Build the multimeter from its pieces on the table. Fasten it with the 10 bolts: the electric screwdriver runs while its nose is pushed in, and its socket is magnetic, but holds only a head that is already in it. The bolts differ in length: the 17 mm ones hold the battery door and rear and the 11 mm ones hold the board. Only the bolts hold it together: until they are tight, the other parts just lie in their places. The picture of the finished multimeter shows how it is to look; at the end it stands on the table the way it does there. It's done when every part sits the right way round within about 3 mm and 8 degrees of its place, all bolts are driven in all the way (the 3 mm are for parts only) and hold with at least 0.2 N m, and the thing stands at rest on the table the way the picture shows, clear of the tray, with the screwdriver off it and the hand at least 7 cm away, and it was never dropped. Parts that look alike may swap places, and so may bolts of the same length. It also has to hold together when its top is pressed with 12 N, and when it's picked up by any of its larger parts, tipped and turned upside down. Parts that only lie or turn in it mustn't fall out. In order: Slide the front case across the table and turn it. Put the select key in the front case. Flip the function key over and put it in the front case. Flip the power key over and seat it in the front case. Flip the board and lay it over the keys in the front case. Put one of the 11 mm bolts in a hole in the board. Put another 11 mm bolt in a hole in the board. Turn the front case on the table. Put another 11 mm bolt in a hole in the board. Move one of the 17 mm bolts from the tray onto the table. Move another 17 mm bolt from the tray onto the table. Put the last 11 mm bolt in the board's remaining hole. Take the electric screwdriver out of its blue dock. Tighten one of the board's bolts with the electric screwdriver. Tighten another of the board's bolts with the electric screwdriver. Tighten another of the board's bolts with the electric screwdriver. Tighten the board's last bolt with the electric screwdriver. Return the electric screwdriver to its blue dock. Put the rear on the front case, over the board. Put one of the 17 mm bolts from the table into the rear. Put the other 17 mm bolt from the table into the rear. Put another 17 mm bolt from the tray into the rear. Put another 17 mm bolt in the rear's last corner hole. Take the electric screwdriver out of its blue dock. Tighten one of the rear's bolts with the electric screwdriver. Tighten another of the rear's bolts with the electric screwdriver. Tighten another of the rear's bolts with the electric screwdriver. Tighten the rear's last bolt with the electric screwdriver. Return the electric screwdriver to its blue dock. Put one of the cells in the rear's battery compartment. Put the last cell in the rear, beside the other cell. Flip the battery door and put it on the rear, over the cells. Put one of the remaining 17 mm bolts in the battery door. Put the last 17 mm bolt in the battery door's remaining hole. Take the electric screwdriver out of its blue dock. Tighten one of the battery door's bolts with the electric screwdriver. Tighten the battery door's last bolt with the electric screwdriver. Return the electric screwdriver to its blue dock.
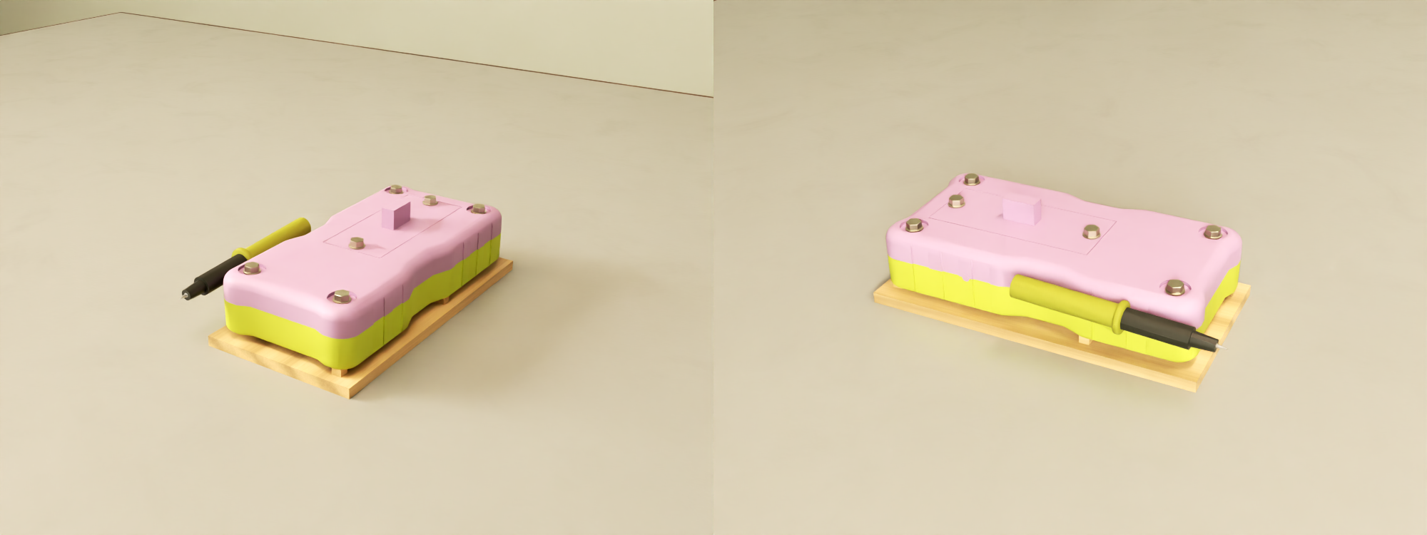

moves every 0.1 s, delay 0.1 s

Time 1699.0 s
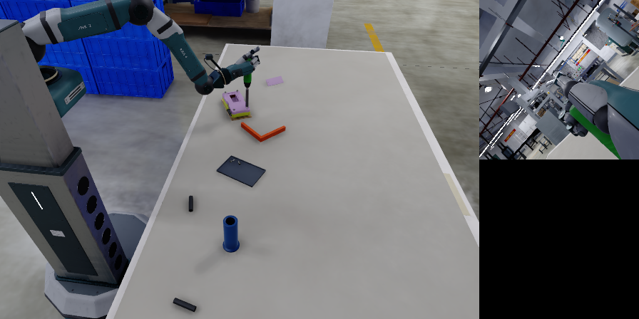C541 R515635563548485586585485450000t567594579i522543577m505541574e423575514

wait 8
R499503500
hold
R499504500
hold
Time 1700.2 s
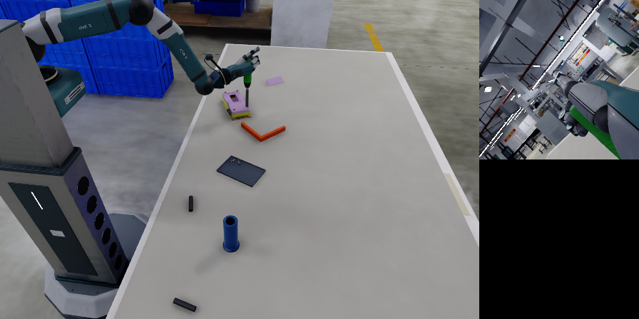C541 R515635563548485586585485450000t567594579i522543577m505541574e423575514

R500504501
R500504501
hold
R499505500
